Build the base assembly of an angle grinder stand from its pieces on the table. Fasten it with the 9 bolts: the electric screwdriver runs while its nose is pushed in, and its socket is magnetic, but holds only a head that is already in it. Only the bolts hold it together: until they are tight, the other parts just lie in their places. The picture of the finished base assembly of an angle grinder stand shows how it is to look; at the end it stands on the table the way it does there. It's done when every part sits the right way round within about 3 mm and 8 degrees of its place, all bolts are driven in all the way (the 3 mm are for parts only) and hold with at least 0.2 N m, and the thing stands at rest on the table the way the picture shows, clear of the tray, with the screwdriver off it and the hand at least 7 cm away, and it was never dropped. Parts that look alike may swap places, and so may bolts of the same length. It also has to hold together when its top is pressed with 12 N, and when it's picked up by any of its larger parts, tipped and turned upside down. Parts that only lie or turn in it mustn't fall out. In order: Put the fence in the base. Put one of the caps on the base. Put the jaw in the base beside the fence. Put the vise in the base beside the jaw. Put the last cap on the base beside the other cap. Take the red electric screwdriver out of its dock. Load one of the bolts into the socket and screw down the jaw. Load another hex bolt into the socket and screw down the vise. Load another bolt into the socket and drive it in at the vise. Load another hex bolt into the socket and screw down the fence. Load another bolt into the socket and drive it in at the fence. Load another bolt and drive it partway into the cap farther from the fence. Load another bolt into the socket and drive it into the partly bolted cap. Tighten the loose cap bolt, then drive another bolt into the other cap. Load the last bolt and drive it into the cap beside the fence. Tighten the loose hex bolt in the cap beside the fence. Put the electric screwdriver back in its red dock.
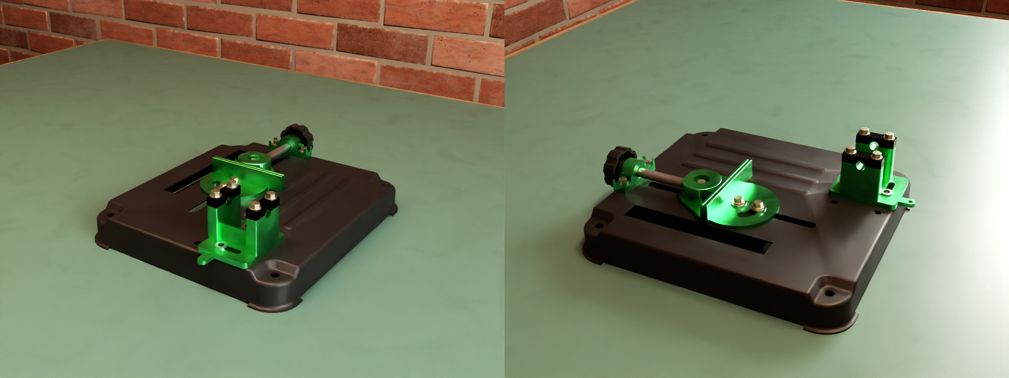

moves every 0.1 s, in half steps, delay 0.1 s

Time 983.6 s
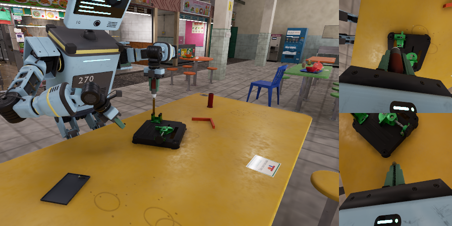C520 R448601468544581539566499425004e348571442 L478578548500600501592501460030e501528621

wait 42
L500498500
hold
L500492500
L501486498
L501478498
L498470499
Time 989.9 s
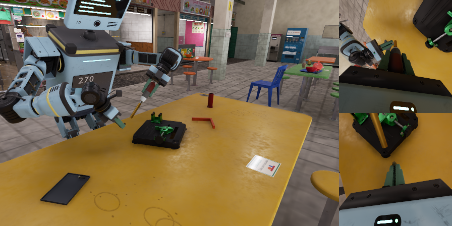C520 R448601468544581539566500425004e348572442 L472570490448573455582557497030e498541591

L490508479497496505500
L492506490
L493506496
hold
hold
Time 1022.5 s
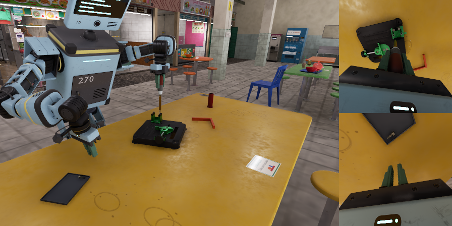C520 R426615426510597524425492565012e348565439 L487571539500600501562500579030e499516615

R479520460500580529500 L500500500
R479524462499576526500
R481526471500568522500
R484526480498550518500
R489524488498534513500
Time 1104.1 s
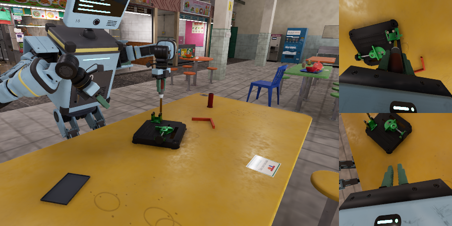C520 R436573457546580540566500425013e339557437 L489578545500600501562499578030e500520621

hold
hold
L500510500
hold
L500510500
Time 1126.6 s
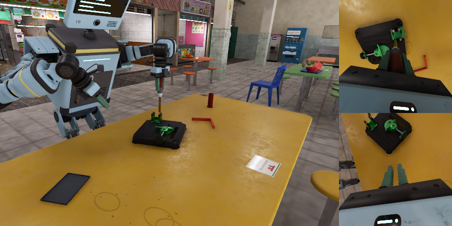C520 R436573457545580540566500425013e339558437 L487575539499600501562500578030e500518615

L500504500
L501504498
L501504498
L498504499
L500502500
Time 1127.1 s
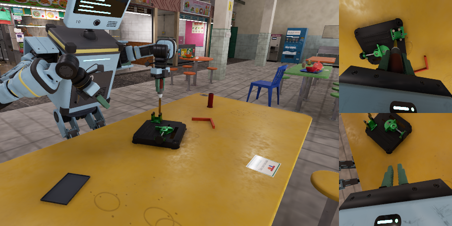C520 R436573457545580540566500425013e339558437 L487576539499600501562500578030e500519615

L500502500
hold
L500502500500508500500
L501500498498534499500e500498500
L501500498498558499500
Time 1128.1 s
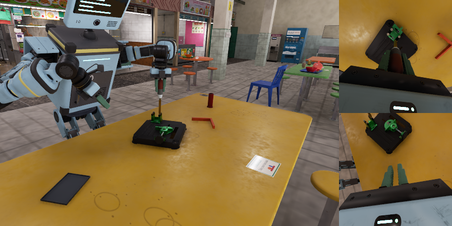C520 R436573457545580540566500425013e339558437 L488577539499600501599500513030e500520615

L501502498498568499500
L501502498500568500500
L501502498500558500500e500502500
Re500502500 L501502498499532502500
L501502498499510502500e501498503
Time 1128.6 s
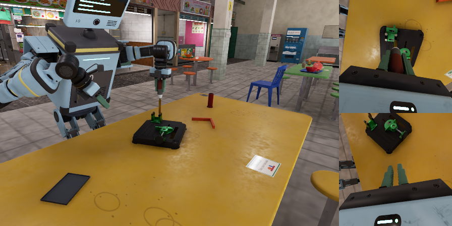C520 R436573456546579540566500425013e339557437 L488577539500600500592500461030e500522615

L499502502500502500500
hold
hold
hold
hold
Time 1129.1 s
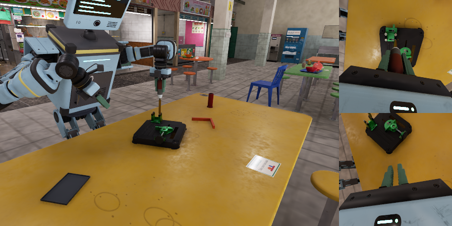C520 R436573457546580540566500425013e339558437 L488577539500600500592500460030e500521615

hold
hold
hold
L500500500
L502498501
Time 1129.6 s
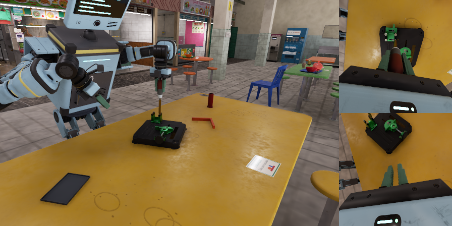C520 R436573457545580540566500425013e339558437 L488577539500600500592500460030e500521615

L502496501
hold
hold
L498500499
hold
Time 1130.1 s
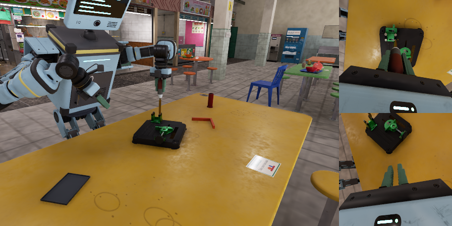C520 R436573457545580540566500425013e339558437 L488577539500600500592500460030e500521615

L499500502500496500500
L499500502500472500500
L500500500500446500500
L500502500500436500500
L500504500500432500500e498492499
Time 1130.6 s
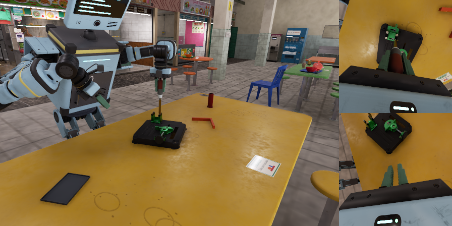C520 R436573457546580540566500425013e339558437 L488577539500600500600500493030e500521615

L497504501500432500500
L497502501502432501500
L499502502502432501500
L500502500502432501500e498492499
L500502500500432500500
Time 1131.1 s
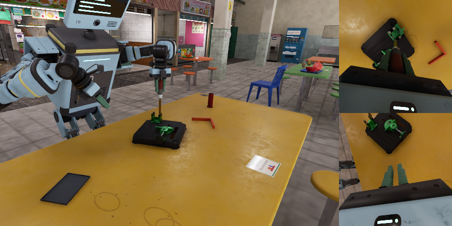C520 R436573457545580540566500425013e339558437 L488577539500600500583500555030e500519615

L500502500500436500500
L500502500500458500500
hold
hold
hold
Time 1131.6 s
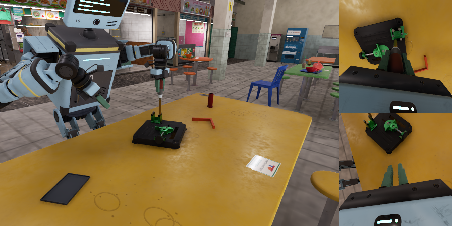C520 R436573457545580540566500425013e339557437 L488577539500600500562500579030e500519615

hold
hold
hold
hold
hold
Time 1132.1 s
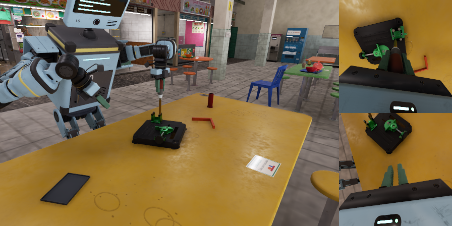C520 R436573457545580540566500425013e339557437 L488577539500600500562500579030e500519615

hold
L498500499
L498498499
L500496500
L500496500
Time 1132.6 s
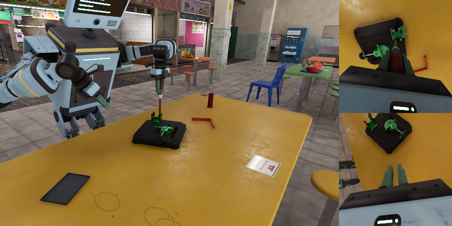C520 R436573457545580540566500425013e339557437 L487577539500600501562500579030e500519615

hold
L498500499
hold
L500500500500504500500
L500500500500528500500
L500502500500554500500
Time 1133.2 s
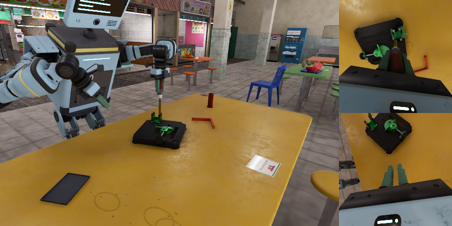C520 R436573457545580540566500425013e339557437 L487577539500600500563500578030e500519615

L502502501500566500500
L502502501500568500500e501504503
L502502501500568500500
L502502501500568500500
L502502501499568502500
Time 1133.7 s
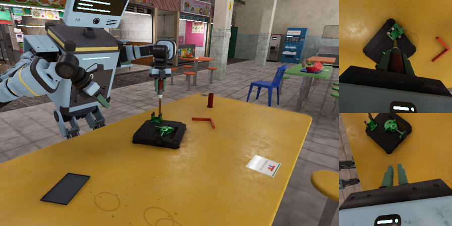C520 R436573457545580540566500425013e339557437 L487577539500600500597500523030e500521615

L502502501499568502500e501504503
L502502501500568500500
L500502500500564500500
L500502500500540500500
hold
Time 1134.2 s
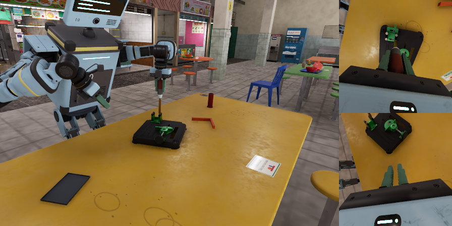C520 R436573457545580540566500425013e339557437 L488577539499600501593501463030e500522615

hold
hold
hold
hold
hold
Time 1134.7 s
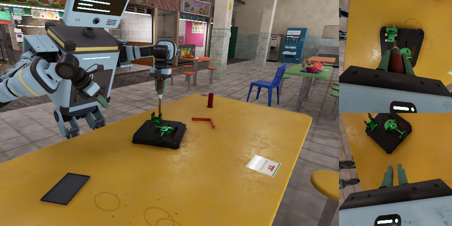C520 R436573457545580540566500425013e339557437 L488577539499600500592501460030e500522615

hold
hold
L501500498
L501498498
L501496498
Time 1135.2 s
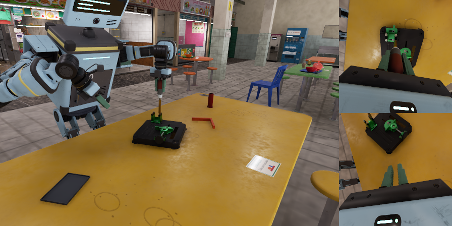C520 R436573457545580540566500425013e339557437 L488577539499600501592501460030e500522615

hold
L500498500
L500500500
hold
L498500499500484500500
L497500501500456500500
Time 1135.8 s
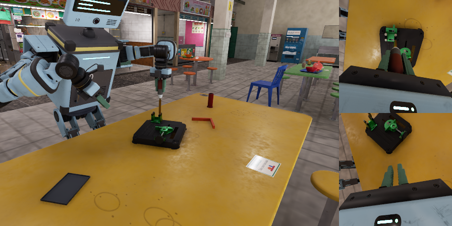C520 R436573457545580540566500425013e339556437 L488577539499600500593501462030e500522615

L497500501501438498500
L498502499500434500500
L498502499500432500500e499492502
L500502500500432500500
L500502500500432500500
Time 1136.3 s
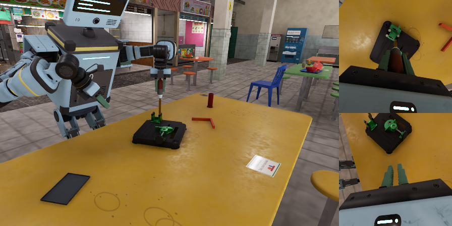C520 R436573457546580540566500425013e339556437 L488577539500600501598500521030e500521615

L498502499500432500500
L498502499500432500500e499494502
Re501502498 L499502502500432500500
L499502502500448500500e499496502
Re501504498 L499502502500476500500
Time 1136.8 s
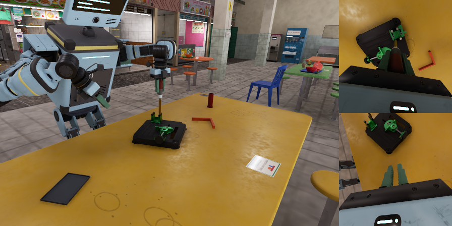C520 R436574457545580540566500425013e338556437 L487577539500600501566500575030e500521615

Le500494500
Re501508498
L500496500500500500500
hold
hold
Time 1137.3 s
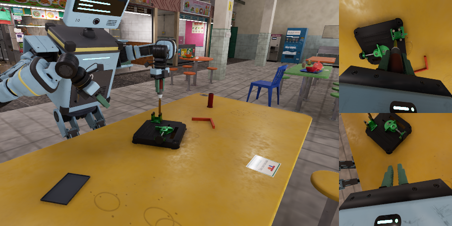C520 R436573457546580540566500425013e339556437 L487577539500600500562500579030e500519615

hold
hold
hold
L500500500
L502498501
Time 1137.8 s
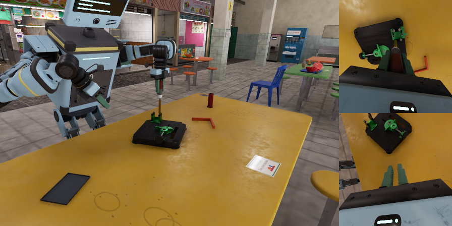C520 R436573457545580540566500425013e339557437 L487577539500600500562500579030e500519615

hold
L502498501
hold
L500498500
hold
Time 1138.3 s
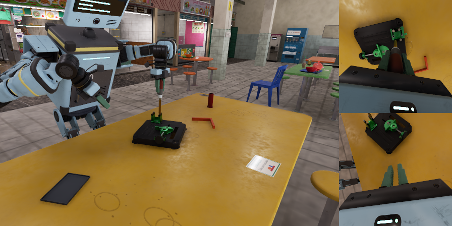C520 R436573457545580540566500425013e339557437 L487577539500600501562500579030e500519615

L500500500500506500500
L500500500500530500500
L500502500500554500500
L500502500500566500500
L502502501500568500500
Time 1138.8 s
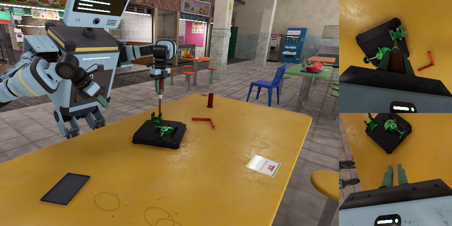C520 R436573457546580540566500425013e339557437 L487577539500600501581500558030e500520615

L502502501500568500500
L500502500500568500500
L500502500500568500500e500502500
L502502501500568500500
L503502499499568502500
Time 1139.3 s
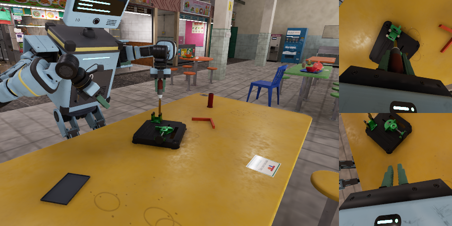C520 R436573457546580540566500425013e339556437 L487577539500600501600500496030e500522615

L503502499500564500500
L501502498500540500500
hold
L500502500
hold
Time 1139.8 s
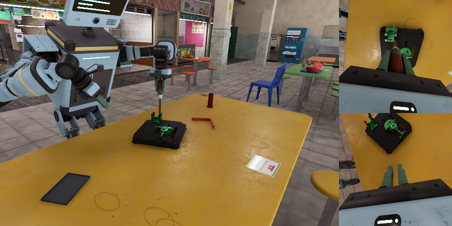C520 R436573457545580540566500425013e339556437 L488577539499600501592501460030e500523615

hold
hold
hold
hold
L500498500
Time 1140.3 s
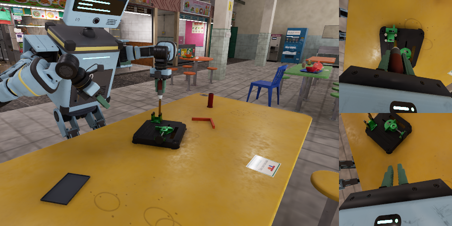C520 R436573457545580540566500425013e339556437 L488578539499600500592501460030e500524615

L500500500
L500504500
L499508502e501496503
L499510502
L500510500
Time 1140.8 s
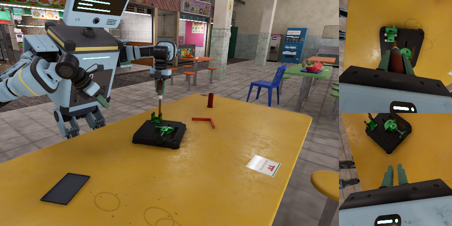C520 R436573457545580540566500425013e339557437 L488578539500600500592500461030e500523615

L500508500500500500500
L500510500
hold
L502510501
hold
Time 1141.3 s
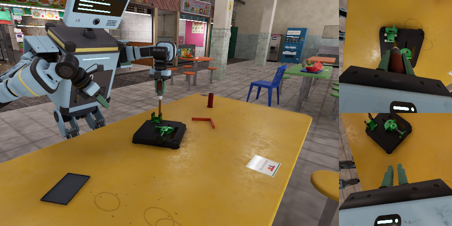C520 R436573457546580540566500425013e339557437 L488579539500600501592500461030e500523615

hold
hold
L500510500
hold
hold
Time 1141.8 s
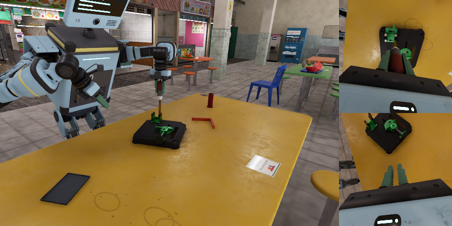C520 R436573457546580540566500425013e339557437 L488579539500600500592500461030e500523615

hold
hold
hold
hold
hold
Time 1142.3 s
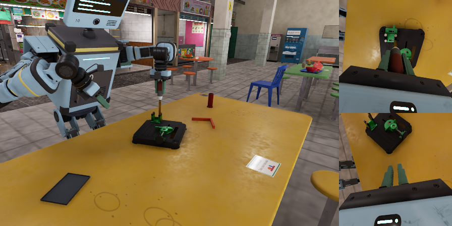C520 R436573457546580540566500425013e339557437 L488579539500600500592500461030e500523615

hold
hold
hold
L502504501
L502500501
L502498501
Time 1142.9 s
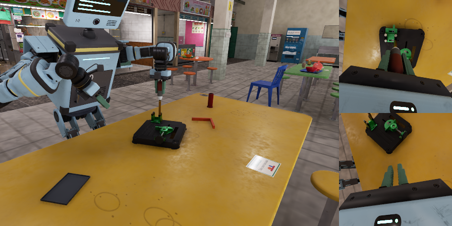C520 R436573457546580540566500425013e339557437 L488579539500600500592500461030e500523615

L502498501
L500496500
hold
L500496500
hold
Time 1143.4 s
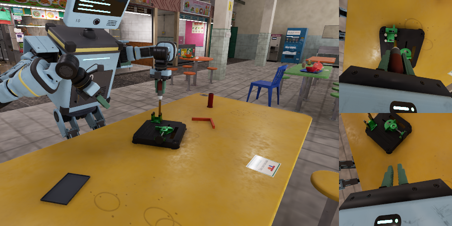C520 R436573457545580540566500425013e339557437 L488579539499600500592501461030e500523615

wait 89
L500494500
L500490500
L500480500
L502470501
L500458500
L499446502
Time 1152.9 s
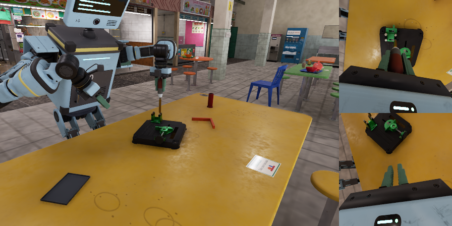C520 R436573457545580540566500425013e339557437 L488574539500600500592500461030e500521615

L497434501
L498428499e492464497
L498442499
L499460497
L500484500
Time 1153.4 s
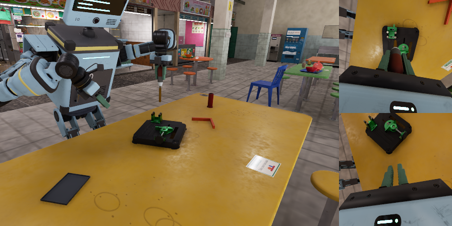C520 R436573457545580540566500425013e338556437 L488557539500600500592500460030e499514614

hold
hold
hold
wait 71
B500504500
B500511500
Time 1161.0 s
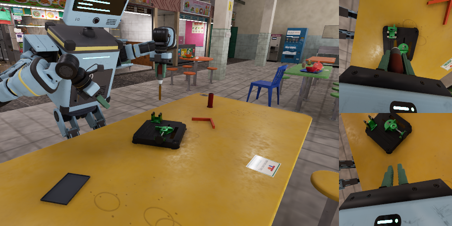C520 R436573457545580540566500425013e339556438 L488556539500600500592500461030e499513615

B500517500
B500523500
B500528500
B499531500
B499533500
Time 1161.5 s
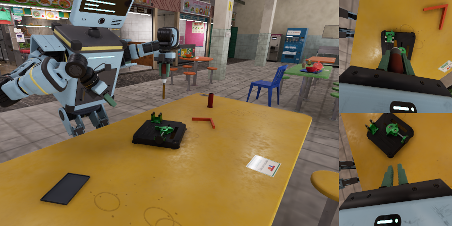C520 R443573466546580540566500425013e347556448 L495556548500600500592500461030e507513625

B500534500
B500532500
B500529500
B500526500
B500521500
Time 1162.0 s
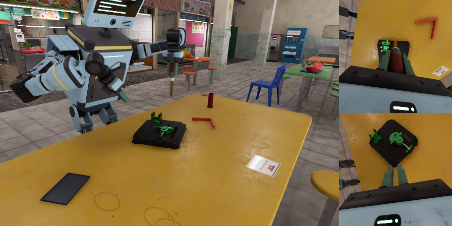C520 R454573480545580540566500425013e358556462 L506556563500600500592500461030e518513639

B500515500
B500508500
hold
hold
hold
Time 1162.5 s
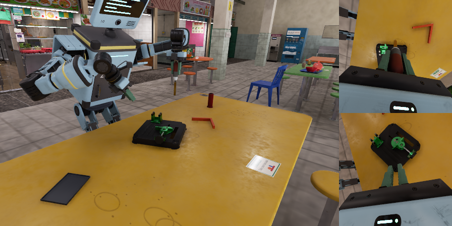C520 R458573484545580540566500425013e360556465 L510556567500600500592500461030e520513642

hold
hold
hold
hold
hold
hold
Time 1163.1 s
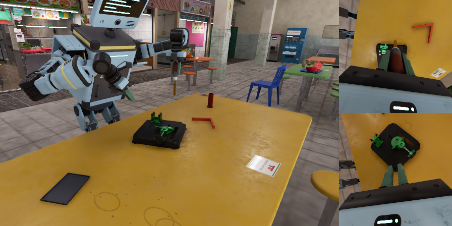C520 R457573484545580540566500425013e360556465 L509556567500600500592500461030e520513642

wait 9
L502500504500498500500
L509500511500496500500
L522502522500490500500
L532502535500482500500
L546504550500476500500
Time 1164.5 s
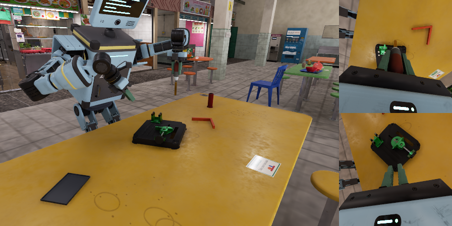C520 R457573484545580540566500425013e360556465 L513557570500600500594500466030e520515647

L559506563500472500500
L564504569500468500500e493510568
L567502569500466500500
L567502569501466498500
L566506570501466498500
